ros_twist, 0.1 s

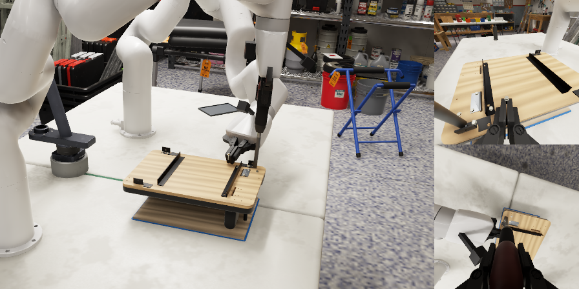R 526 20 292, -2 -4 -100, 26 -96 3, 34. L 462 29 119, -24 -88 -40, -96 27 0, 2. Camera 670 -1010 610, -22 89 -40, 96 26 5

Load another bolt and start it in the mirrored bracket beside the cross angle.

right_twist: {linear: {x: 0.000, y: 0.000, z: 0.000}, angular: {x: 0.00, y: 0.00, z: 0.00}}
right_gripper: {position: 0.000}
left_twist: {linear: {x: 0.000, y: 0.000, z: 0.000}, angular: {x: 0.00, y: 0.00, z: 0.00}}
left_gripper: {position: 0.000}
